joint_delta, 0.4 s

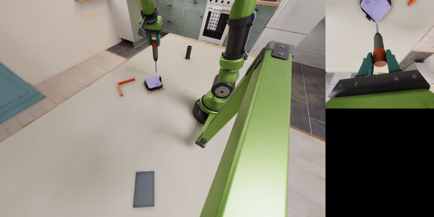R joints -9 9 -8 95 -45 81 53, 415 -70 1028, 15 -36 -92, 93 37 0, 37. Camera 21 439 1297, 33 -49 -81, -83 -56 0

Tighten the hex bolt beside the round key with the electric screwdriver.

R502502500519507472517490
